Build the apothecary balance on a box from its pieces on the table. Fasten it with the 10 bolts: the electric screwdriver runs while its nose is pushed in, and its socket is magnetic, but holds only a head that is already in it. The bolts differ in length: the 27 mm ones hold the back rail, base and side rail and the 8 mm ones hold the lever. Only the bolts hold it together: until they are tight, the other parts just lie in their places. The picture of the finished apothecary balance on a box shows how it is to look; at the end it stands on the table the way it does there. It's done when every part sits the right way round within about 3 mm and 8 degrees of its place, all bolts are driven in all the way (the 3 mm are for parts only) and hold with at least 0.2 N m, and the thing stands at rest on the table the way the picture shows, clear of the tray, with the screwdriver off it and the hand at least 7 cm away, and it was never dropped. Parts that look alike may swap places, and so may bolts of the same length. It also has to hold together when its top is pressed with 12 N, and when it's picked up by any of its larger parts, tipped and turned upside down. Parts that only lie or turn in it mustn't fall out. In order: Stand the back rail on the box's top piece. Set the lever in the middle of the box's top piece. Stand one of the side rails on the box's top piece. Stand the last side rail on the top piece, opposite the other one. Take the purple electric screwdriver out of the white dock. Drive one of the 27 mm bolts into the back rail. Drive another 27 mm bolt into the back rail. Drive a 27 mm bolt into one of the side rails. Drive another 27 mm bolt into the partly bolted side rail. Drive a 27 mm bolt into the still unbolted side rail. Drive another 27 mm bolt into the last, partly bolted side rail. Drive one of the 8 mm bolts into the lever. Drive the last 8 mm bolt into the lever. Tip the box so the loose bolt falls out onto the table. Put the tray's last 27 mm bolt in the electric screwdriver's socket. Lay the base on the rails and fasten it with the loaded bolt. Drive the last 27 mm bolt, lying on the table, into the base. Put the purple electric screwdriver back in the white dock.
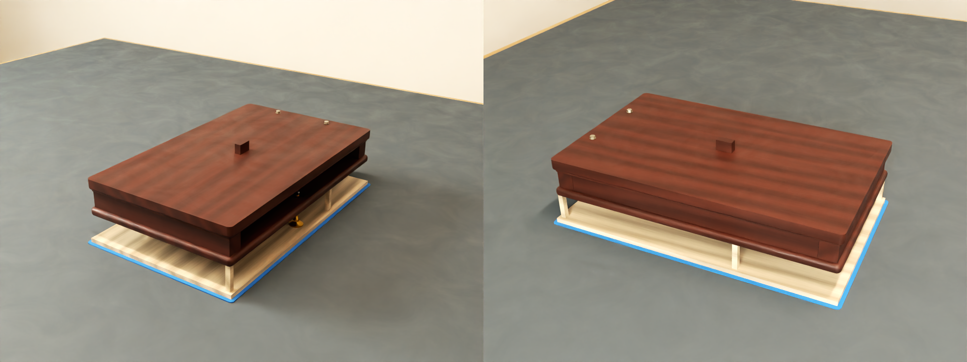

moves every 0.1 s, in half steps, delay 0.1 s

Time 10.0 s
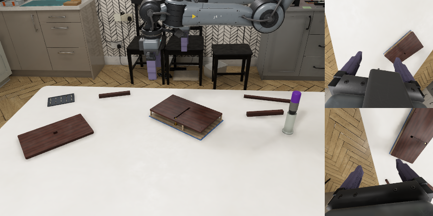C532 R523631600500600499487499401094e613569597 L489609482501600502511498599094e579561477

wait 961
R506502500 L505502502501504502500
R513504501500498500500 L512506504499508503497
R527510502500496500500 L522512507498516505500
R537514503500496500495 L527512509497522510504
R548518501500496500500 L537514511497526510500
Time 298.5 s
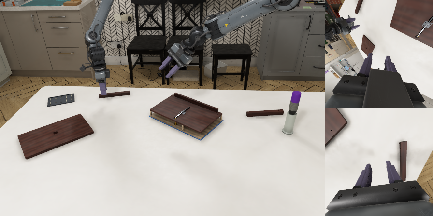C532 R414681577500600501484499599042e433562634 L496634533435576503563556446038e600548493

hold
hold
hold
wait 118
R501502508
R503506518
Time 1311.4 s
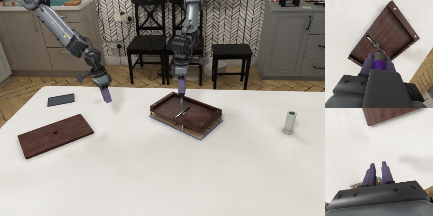C532 R429670535517598490453517587019e358560575 L516660538500600503513497599035e536579621

hold
hold
hold
hold
L501510502
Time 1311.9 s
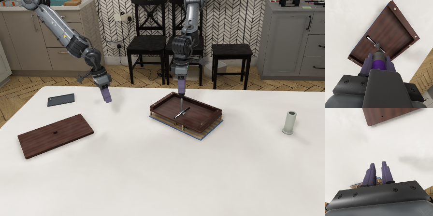C532 R429670535517598490453517587019e358560575 L516660538501600502513498599035e536579621

hold
hold
hold
Le518498491
hold
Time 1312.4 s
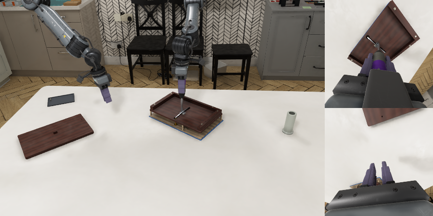C532 R429670535517598490453517587019e358560575 L516660538500600502513498599035e536579621

L499510503
hold
L501510502
hold
L499510503
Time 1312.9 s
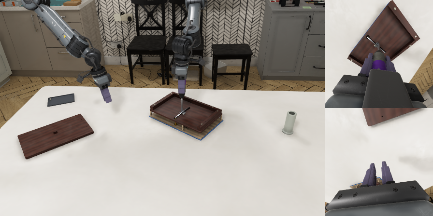C532 R429670535517598490453517587019e358560575 L516660538501600503513497599035e538579619

hold
hold
L499510503
hold
hold
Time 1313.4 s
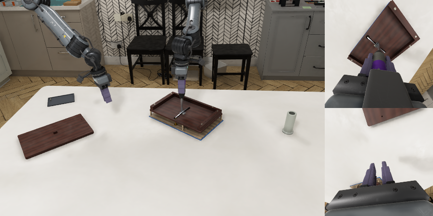C532 R429670536517598490453517587019e358560575 L516660538501600502512498599035e538579619

L501512502
hold
L499510503
hold
hold
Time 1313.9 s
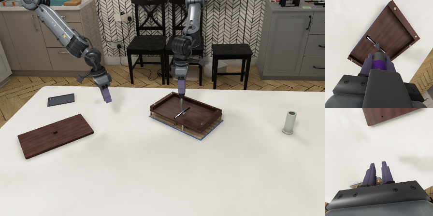C532 R429670535517598490453517587019e358560575 L516660538501600502513498599035e538579619

hold
L499512503
hold
hold
hold
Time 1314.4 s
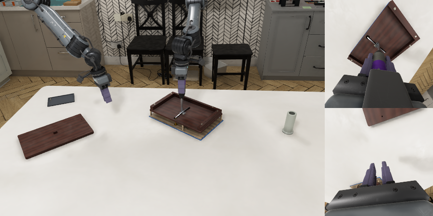C532 R429670535517598490453517587019e358560575 L516660538501600503513497599035e538579619

hold
Le528496485
hold
L499510503
hold
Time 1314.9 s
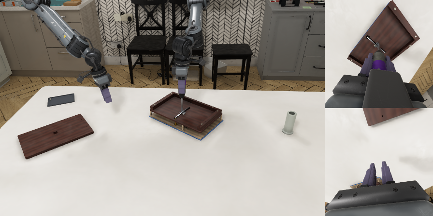C532 R429670535517598490453517587019e358560575 L516660538500600503513497599035e540579617

hold
hold
hold
hold
hold
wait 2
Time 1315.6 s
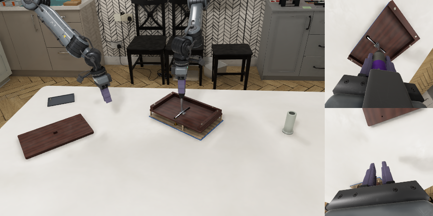C532 R429670535517598490453517587019e358560575 L516660538501600503513497599035e540579617

hold
hold
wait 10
L499506503
L498502501
L496492501
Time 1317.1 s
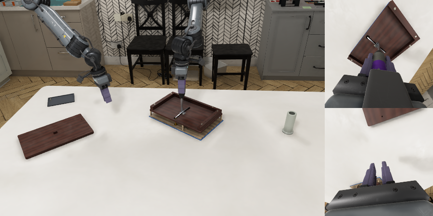C532 R429670535517598490453517587019e358560575 L516660538501600502513498599035e541579617

L494482502
L492476501
L491472499
R499500498 L494478500
L496484501
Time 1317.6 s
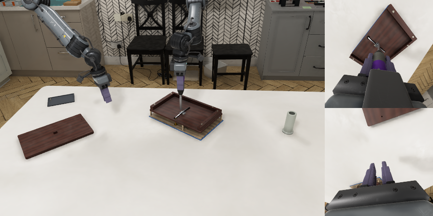C532 R428670536517598490453517587019e358560575 L514655538500600502513498599035e538579619

hold
L499496498
hold
hold
hold
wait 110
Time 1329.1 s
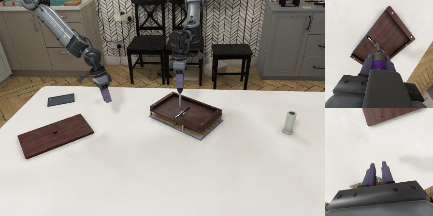C532 R428670535517598490453517587019e358560575 L514653538501600502513498599035e537579620

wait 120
R500500504500498500500 L501498502
R494502513503496501500 L501496513
R487508528506492500503 L500492528
R479514547511488500500 L500486545
R471518563513482501495 L501484562
R463520575517478500500 L501482575
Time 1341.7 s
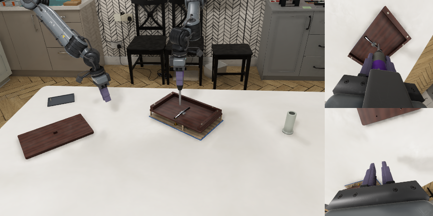C532 R426672542517598495448513584019e357559575 L514652544500600502513498599035e537579626

R458520581517476500490 L504480578
R462518573515478501500 L503480569
R472514560513482499500 L504484554
R482510541511488500500 L504490537
R486506525506494500500 L502494523
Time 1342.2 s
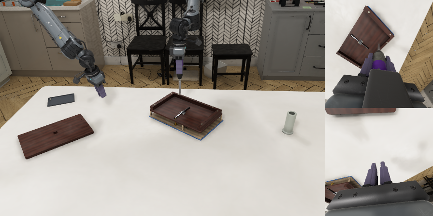C532 R416677561516598513432502573012e353557578 L515647563501600502513498599035e539575644

R495502508502496499500
hold
L499498498
hold
hold
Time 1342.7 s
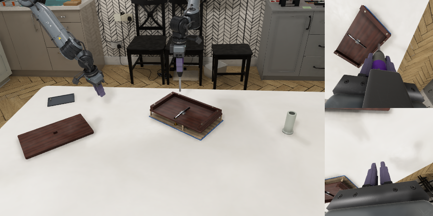C532 R415678565516597516429500570012e353556578 L515646566501600502513498599035e540574647

R500500500
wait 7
B503502500
B508507501
B516514503
B524520504
B531525505
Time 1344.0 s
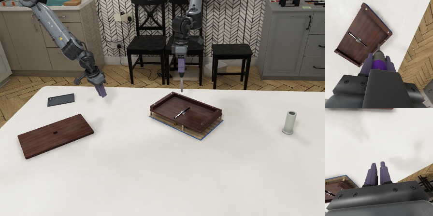C532 R418678562515597516429500570012e357556574 L519646564501600502512498599035e544574645

B537530506
B541534507
B545538507
B549540508
B551542508
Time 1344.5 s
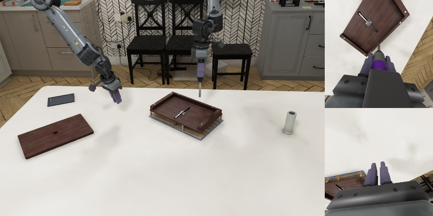C532 R441677544515597516427500568012e379556555 L541646548501600502510498599035e564574630

B551543508
B550542508
B549541508
B546538508
B543535507
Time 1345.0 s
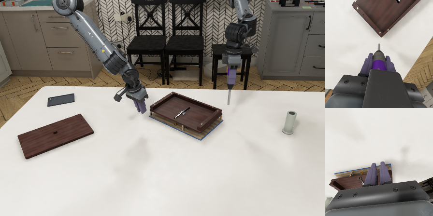C532 R473678521515597517425500566012e410556530 L573646528500600502507498600035e593574610

B538531506
B532527505
B525522504
B519516503
B512509502
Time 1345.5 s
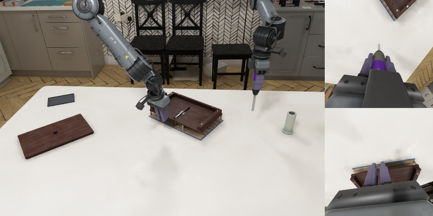C532 R495678505514597517423500564012e432556513 L595646514501600502505498600035e613574597

hold
hold
hold
hold
hold
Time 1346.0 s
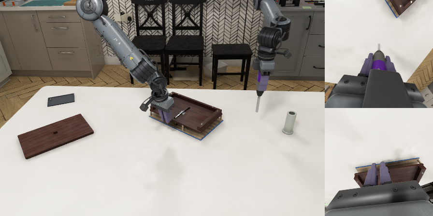C532 R498678503514597517423500564012e435556510 L598646513500600502504498600035e616574595

hold
hold
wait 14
R500502500
R503508503
R509516507
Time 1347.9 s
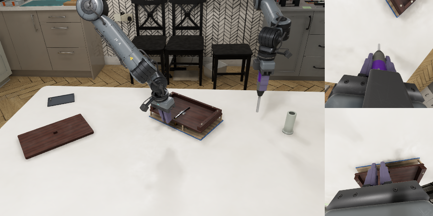C532 R498678503514597517423500564012e436556510 L598646512500600502504498600035e616574595

R517526511
R521536515500502500500
R522540517
R520540518
R515536518501500502500
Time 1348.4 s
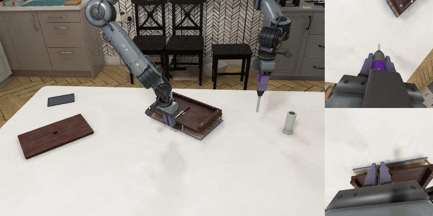C532 R503687506514597518424500565012e442562512 L598646512500600502504498600035e616574595

R512532515
R510528513
R506524510
R505522509
R507518506
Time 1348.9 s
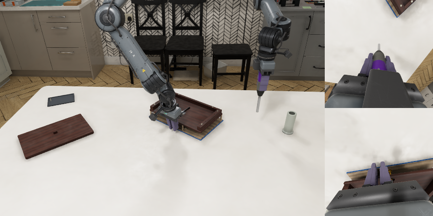C532 R506695510514597518424499565012e449567514 L598646512500600502504498600035e616574595

R508514503
R505510502
hold
hold
hold
hold
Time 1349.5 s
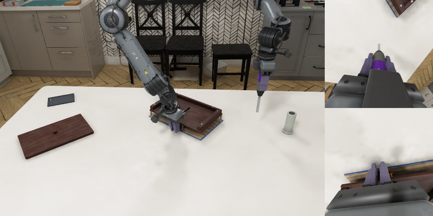C532 R507698511513597518424499565012e453569514 L598646512500600502504498600035e616574595

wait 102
R501502504
R505502507
R509504512
R509504512
R509504512
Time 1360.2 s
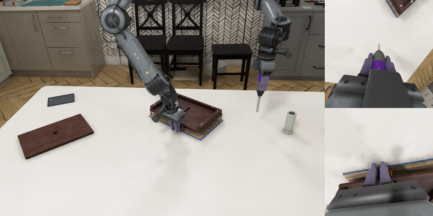C532 R508699513513597518424499565012e453569515 L598646512500600502504498600035e616574595

R507502508
R507500506
R503500503
R503502501
hold
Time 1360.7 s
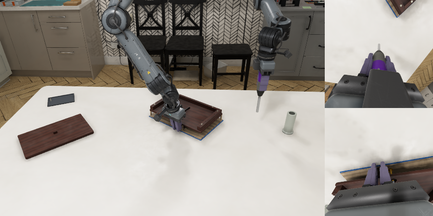C532 R510699515513597518424499565012e454570516 L598646512500600502504498600035e616574595

hold
hold
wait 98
R500502500
R500504500
R503504501
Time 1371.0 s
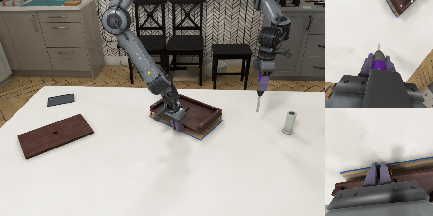C532 R510699515513597518424499565012e455570516 L598646512500600502504498600035e616574595

hold
R501502502
R501504502
hold
hold
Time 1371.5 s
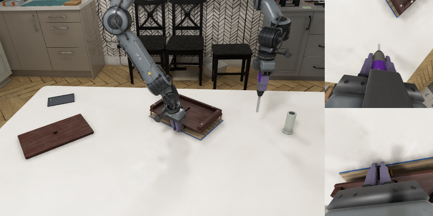C532 R510700515514597518424499565012e455571516 L598646512500600502504498600035e616574595

hold
hold
hold
hold
hold
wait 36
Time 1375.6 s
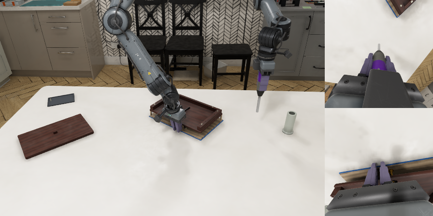C532 R510700515514597518424499565012e455571516 L598646512500600502504498600035e616574595

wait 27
R500502500
R498502501
hold
R497502499500500500500
R496502500
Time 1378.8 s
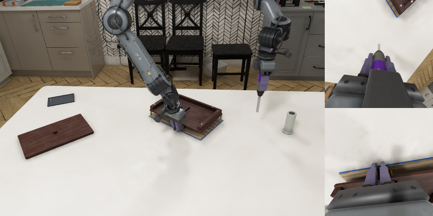C532 R510700515514597518424499565013e455571516 L598646512500600502504498600035e616574595

hold
hold
R494502500
R493502498
R491502499
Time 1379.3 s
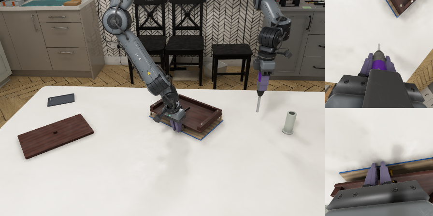C532 R510700515514597518424499565013e455570516 L598646512500600502504498600035e616574595

hold
R494502500
R496502500
R496504500
R495504498
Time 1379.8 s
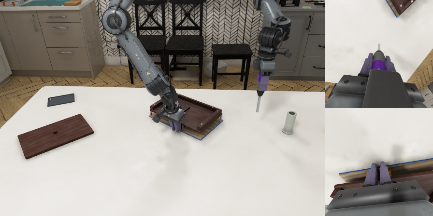C532 R509700515514597518424499565013e455570516 L598646512500600502504498600035e616574595

hold
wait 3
R500500500
hold
hold
hold
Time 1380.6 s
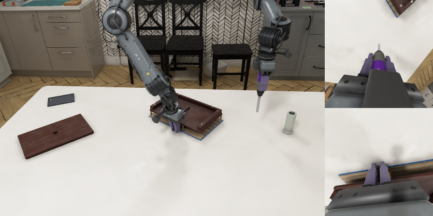C532 R508701514514597518424499565012e455570516 L598646512500600502504498600035e616574595

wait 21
R500498500
R499494498
R499492498497500503500
R503490497493500505500
R507490495490500508500
R507488491485500512500
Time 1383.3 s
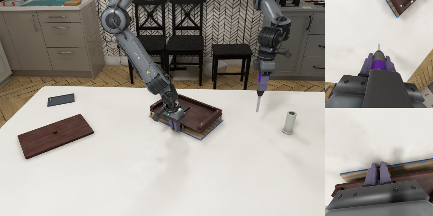C532 R508699514512598515424499565012e453570516 L598646512500600502504498600035e616574595

R509488490484500513500
R506490493485500512500
R504490494488500509500
R503492497492500507500
hold
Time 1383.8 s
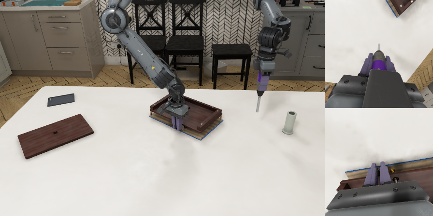C532 R510696512501600503424499565012e453570518 L598646512500600502504498600035e616574595

hold
hold
hold
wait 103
R500502500503500497500
R499506503506500493500
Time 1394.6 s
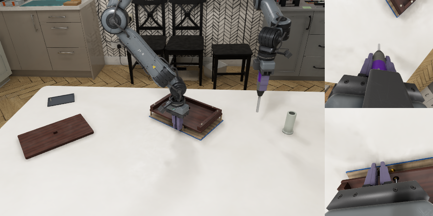C532 R510696512500600502424499565012e453570518 L598646512500600502504498600035e616574595

R499508503510500492500
R500508504513500489500
R498510507515500488500
R497510508515500488500
R500508506513500489500
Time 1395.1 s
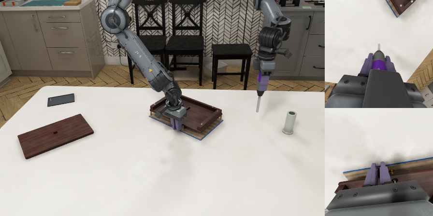C532 R509698513509599512424499565012e453570517 L598646512500600502504498600035e616574595

R501506504510500492500
R501504504
R501504504
R501504504
R503502501
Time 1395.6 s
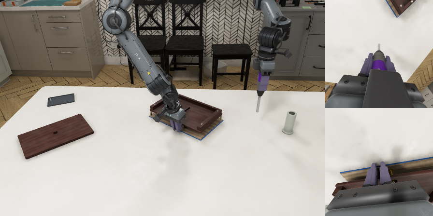C532 R510700514514597518424499565012e455570516 L598646512500600502504498600035e616574595

hold
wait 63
R501502502
hold
R502502499
R502502499
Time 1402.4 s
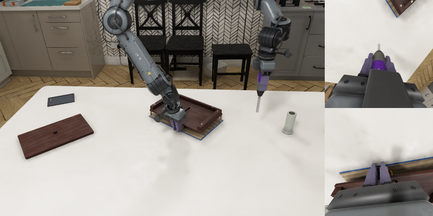C532 R510700515514597518424499565012e455571516 L598646512500600502504498600035e616574595

R502502499
hold
R503504501
hold
hold
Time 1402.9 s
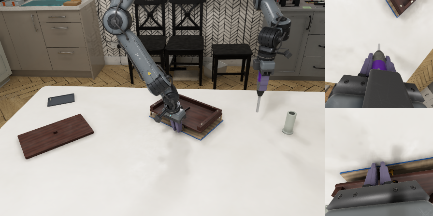C532 R510700514514597518424499565012e455571516 L598646512500600502504498600035e616574595

hold
hold
hold
hold
hold
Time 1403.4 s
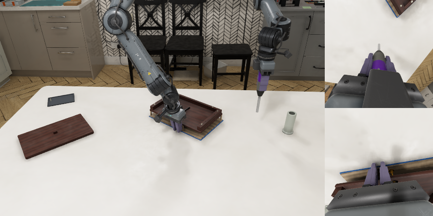C532 R510700514514597518424499565012e455571516 L598646512500600502504498600035e616574595

hold
hold
hold
hold
hold
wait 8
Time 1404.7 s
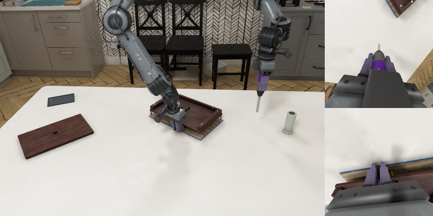C532 R510700514514597518424499565012e455571516 L598646512500600502504498600035e616574595

hold
hold
hold
hold
hold
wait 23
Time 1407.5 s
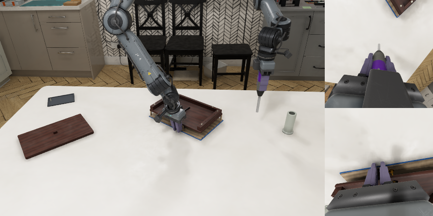C532 R510700514514597518424499565012e455571516 L598646512500600502504498600035e616574595

hold
hold
hold
hold
hold
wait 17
